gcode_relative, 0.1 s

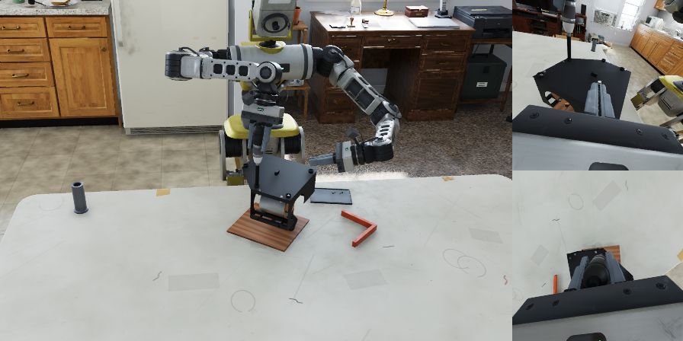R 529 -124 332, 27 -18 -94, -53 -85 0, 30. L 479 62 242, -29 -92 -28, -95 30 -1, 2. Base. Camera 1886 -377 1037, -85 16 -49, 17 99 3

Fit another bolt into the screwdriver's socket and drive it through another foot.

T1 G91 G1 X0.0 Y0.0 Z0.0 A0.0 B0.0 C0.0 S0.0
T2 G91 G1 X0.0 Y0.0 Z0.0 A0.0 B0.0 C0.0 S0.3
